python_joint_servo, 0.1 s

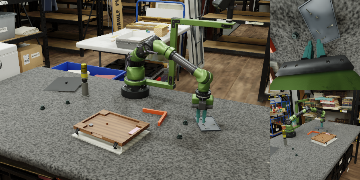R joints -40 57 38 66 -52 83 37, 253 469 49, -10 -2 -99, -25 97 0, 16. Camera 1615 794 731, -84 -41 -36, -44 90 1
arm.servo_j([-0.702, 0.999, 0.659, 1.154, -0.903, 1.450, 0.644])
arm.gripper.move(0.016)

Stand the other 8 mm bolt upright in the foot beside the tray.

arm.servo_j([-0.691, 0.998, 0.658, 1.141, -0.845, 1.482, 0.739])
